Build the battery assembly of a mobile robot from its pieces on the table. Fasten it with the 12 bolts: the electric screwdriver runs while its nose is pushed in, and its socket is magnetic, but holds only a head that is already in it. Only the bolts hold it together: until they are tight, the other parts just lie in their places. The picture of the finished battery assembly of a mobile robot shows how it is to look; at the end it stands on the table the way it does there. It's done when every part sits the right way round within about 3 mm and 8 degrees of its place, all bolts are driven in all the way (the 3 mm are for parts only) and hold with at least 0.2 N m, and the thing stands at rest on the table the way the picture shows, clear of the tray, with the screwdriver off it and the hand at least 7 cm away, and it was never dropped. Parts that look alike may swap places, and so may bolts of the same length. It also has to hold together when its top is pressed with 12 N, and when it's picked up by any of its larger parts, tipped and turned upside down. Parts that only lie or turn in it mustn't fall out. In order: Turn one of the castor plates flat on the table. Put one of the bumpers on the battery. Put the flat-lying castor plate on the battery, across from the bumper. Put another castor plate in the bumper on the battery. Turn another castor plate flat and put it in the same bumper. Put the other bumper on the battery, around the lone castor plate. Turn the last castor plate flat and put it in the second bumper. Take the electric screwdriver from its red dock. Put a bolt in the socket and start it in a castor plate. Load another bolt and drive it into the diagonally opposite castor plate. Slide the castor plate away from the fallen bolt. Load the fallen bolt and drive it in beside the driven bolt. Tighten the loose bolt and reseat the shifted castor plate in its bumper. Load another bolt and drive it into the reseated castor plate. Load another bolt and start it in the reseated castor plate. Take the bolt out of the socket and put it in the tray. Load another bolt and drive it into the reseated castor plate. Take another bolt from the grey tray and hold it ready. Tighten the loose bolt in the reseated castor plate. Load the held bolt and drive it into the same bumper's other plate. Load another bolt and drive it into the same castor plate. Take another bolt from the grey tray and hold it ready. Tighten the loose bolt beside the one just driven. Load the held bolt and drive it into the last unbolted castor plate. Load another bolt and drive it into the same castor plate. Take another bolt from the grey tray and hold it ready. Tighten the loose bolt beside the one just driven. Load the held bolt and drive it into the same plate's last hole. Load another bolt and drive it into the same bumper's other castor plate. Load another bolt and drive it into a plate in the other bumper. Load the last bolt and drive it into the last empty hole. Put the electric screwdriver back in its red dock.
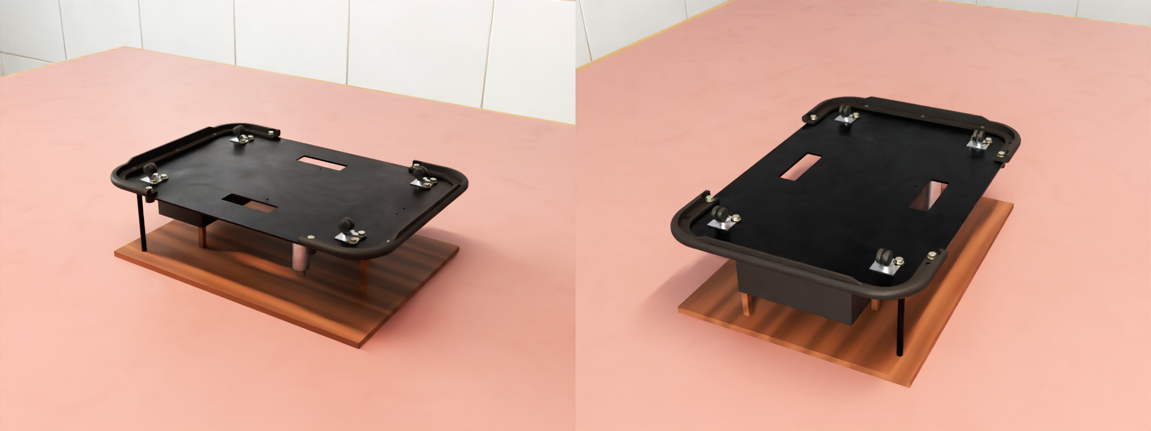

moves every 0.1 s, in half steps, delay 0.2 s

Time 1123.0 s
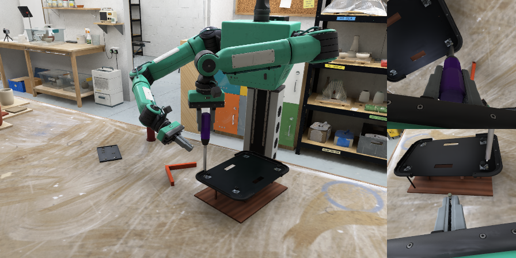C522 R499632521577545455450500414002e435588635 L510598489500600500401500488028e602532506

hold
hold
hold
hold
hold
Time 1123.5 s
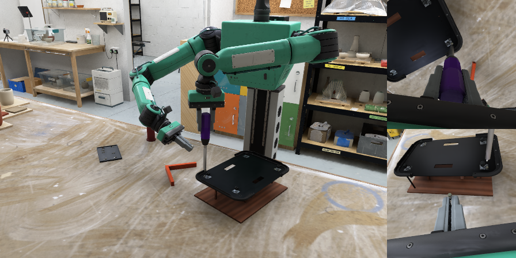C522 R499632521577545455450500414002e435588635 L510598489500600500401500488028e602532506

hold
hold
hold
hold
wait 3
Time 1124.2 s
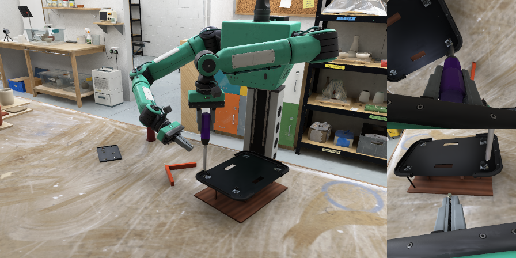C522 R499632521577545455450500414002e435588635 L510598489500600500401500488028e602532506

hold
hold
hold
hold
hold
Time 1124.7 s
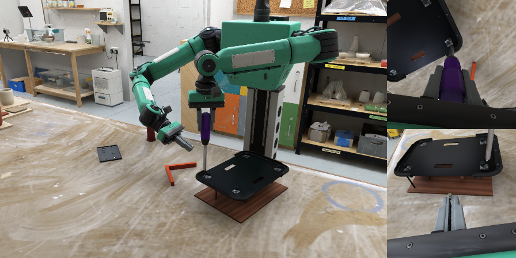C522 R499632521577545455450500414002e435588635 L510598489500600500401500488028e602532506

hold
hold
hold
hold
hold
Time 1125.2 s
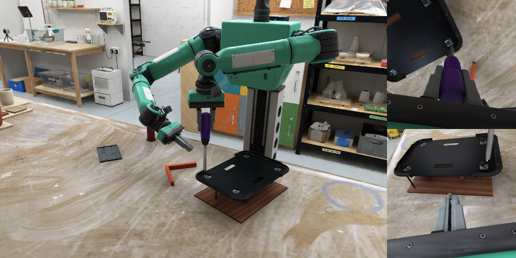C522 R499632521577545455450500414002e435588635 L510598489500600500401500488028e602532506

hold
hold
hold
hold
hold
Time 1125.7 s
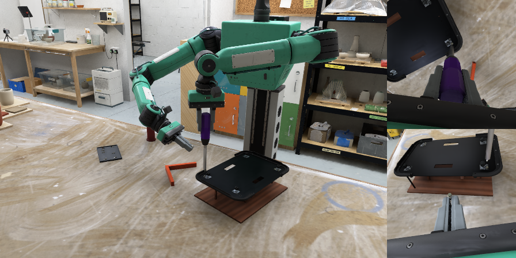C522 R499632521577545455450500414002e435588635 L510598489500600500401500488028e602532506

hold
hold
hold
hold
